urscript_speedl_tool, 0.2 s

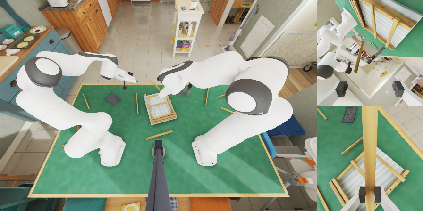R 30 697 543, -57 81 15, 47 17 87, 15. L -195 685 634, 91 31 -27, -3 71 70, 80. Head 0 60. Camera 1656, 0 87 50, 100 0 0

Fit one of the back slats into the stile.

speedl(in_tool([-0.111, -0.084, 0.029, -0.11, -0.60, -0.76]), a=5) # right
rq_move(220) # right
speedl(in_tool([0.155, -0.024, -0.140, -0.69, 0.71, 0.16]), a=5) # left
rq_move(0) # left
set_head([0.00, 0.00])
